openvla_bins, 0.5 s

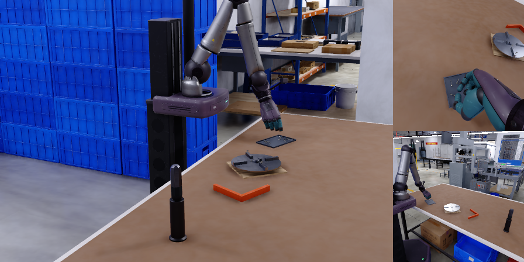R 357 -8 2230, 35 76 54, 9 55 -83, 0, tips 18 37 106, 19 57 108, 7 43 74, -9 40 66, -21 39 60. Base. Camera 682, -1 -96 -29

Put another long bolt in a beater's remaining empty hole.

131 127 122 186 159 137 0 128 128 128 128 128 128 128 128 128 128 128 128 128 128 128 128 128 128
